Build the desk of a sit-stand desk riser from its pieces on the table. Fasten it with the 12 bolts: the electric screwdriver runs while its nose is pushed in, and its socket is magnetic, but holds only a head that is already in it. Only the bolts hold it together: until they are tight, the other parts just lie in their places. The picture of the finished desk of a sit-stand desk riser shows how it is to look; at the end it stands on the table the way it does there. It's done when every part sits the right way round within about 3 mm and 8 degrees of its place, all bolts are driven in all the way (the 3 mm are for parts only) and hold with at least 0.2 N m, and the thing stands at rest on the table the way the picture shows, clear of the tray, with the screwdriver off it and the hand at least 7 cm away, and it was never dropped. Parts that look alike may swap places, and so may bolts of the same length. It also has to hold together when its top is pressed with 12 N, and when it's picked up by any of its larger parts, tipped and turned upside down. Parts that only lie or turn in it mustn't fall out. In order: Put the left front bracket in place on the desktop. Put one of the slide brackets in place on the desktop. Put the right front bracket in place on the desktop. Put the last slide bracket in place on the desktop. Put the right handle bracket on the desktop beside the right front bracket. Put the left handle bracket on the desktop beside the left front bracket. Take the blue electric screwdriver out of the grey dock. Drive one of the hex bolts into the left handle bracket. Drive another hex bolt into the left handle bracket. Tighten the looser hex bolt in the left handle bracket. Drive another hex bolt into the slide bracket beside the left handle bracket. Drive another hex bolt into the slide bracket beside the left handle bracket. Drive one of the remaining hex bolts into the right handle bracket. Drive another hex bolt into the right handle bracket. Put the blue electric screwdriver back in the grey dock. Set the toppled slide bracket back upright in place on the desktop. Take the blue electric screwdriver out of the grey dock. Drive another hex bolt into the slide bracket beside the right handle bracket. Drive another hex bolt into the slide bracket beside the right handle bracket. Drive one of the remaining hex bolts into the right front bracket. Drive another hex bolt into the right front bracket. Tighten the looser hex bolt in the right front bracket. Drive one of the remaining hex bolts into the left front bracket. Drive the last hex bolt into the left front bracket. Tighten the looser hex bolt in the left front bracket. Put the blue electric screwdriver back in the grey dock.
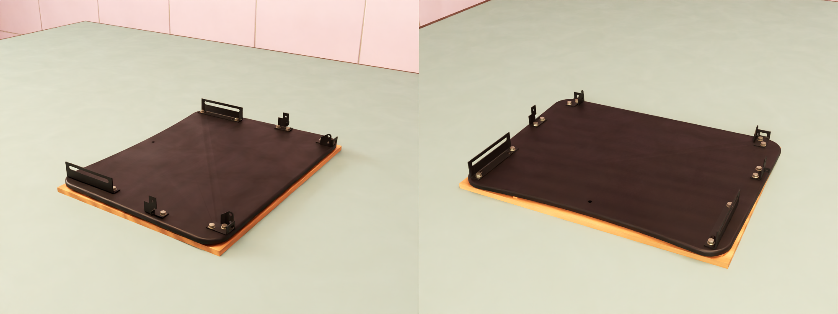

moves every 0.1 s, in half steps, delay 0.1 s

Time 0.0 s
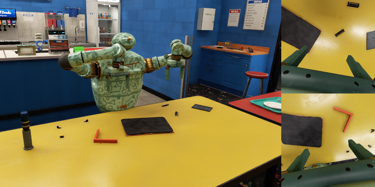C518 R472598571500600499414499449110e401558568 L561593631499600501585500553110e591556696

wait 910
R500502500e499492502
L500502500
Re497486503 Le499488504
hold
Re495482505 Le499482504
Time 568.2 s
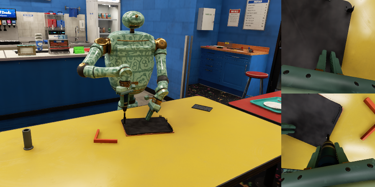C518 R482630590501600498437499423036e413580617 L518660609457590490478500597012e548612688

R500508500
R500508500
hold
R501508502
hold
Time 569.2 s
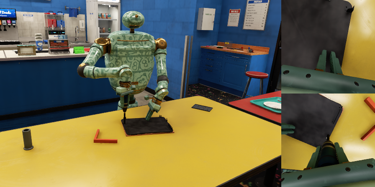C518 R482631590501600498437499423036e413580617 L518660609457590490478500597011e548612688

hold
hold
hold
hold
hold
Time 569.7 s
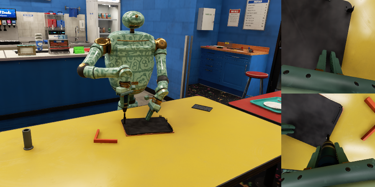C518 R482631590501600498437500423036e413580617 L518660609457590490478500597011e548612688

hold
hold
hold
hold
hold
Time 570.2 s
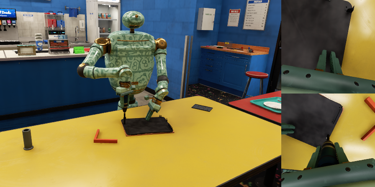C518 R482631590501600498437500423036e413580617 L518660609457590490478500597011e548612688

hold
hold
hold
hold
hold
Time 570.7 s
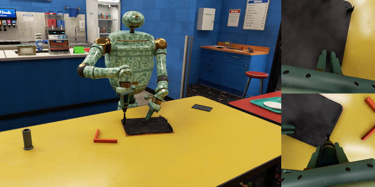C518 R482631590501600498437500423036e413580617 L518660609457590490478500597011e548612688

hold
hold
hold
hold
hold
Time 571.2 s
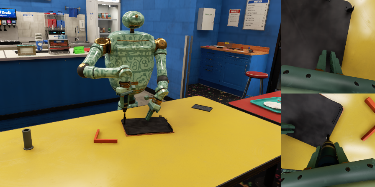C518 R482631590501600498437500422036e413580617 L518660609457590490478500597011e548612688

hold
hold
hold
hold
hold
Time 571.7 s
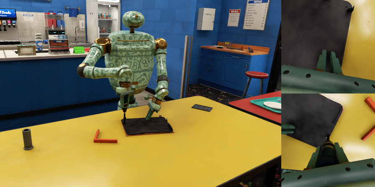C518 R482631590501600498437500423036e413580617 L518660609457590490478500597011e548612688

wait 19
R500502500
R501496502
R501490502
R502488506
R501484510
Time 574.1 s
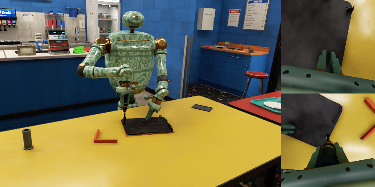C518 R482630590501600498437499423036e413580617 L518660609457590490478500597011e548612688

R498488515
R496492518
R498498515
R498502509
R497504503
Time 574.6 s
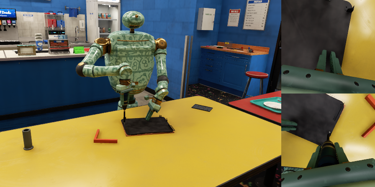C518 R481628594501600498437499423036e411579617 L518660609457590490478500597012e548612688

R498504501
R500502500
hold
R500500500
hold
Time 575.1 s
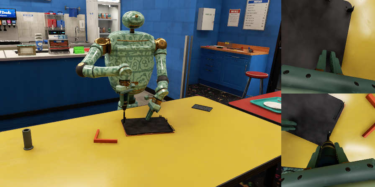C518 R481629594501600498437499423036e411579617 L518660609457590490478500597012e548612688

hold
hold
hold
hold
hold
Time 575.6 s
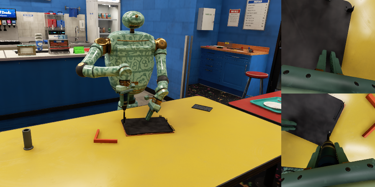C518 R481629594501600498437499423036e411579617 L518660609457590490478500597012e548612688

hold
hold
hold
hold
hold
